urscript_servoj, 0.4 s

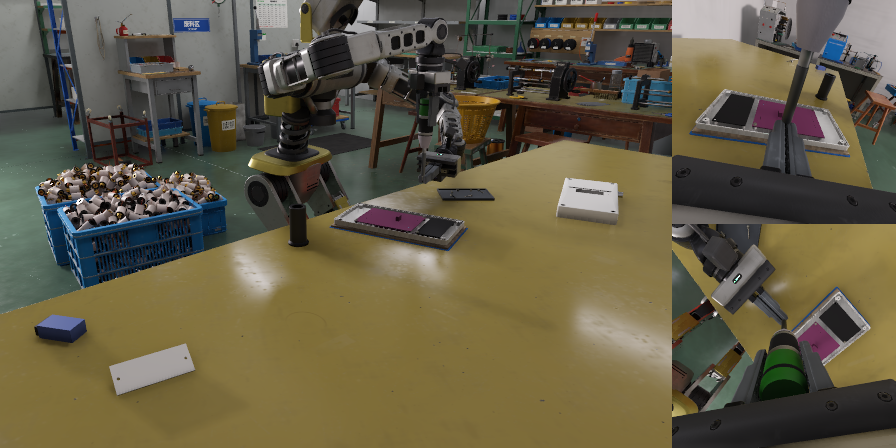R joints 105 31 -87 100 -75 99 10, 420 -99 247, 0 0 -100, 87 -50 0, 37. L joints 61 31 -90 91 -20 26 -101, 420 -89 92, 0 -98 -18, -100 0 0, 2. Torso joints 346. Base. Camera 955 -1370 490, -50 79 -36, 85 53 0
servoj([1.8357, 0.5438, -1.5219, 1.7469, -1.3141, 1.7193, 0.1792]) # right
rq_move(169) # right
servoj([1.0569, 0.5348, -1.5746, 1.5918, -0.3532, 0.4477, -1.7695]) # left
rq_move(251) # left
set_torso([0.346])
set_base([0.000, 0.000, 0.0000])

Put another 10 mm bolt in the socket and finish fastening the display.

servoj([1.8355, 0.5450, -1.5220, 1.7503, -1.3164, 1.7166, 0.1812]) # right
rq_move(192) # right
servoj([1.0546, 0.5355, -1.5711, 1.5930, -0.3515, 0.4491, -1.7719]) # left
rq_move(214) # left
